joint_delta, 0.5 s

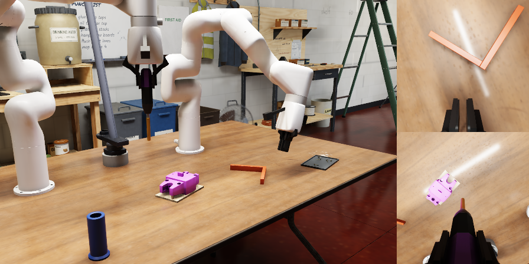R joints 38 -14 4 110 1 85 73, 360 -63 362, 0 -1 -100, -53 -85 1, 32. L joints 13 14 -31 123 32 56 -151, 511 405 107, -1 -33 -94, -92 37 -12, 8. Camera 1303 -649 472, -75 62 -24, 64 77 -2

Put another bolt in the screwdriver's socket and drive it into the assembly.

R500500500498500502500468 L432622488379414450412501
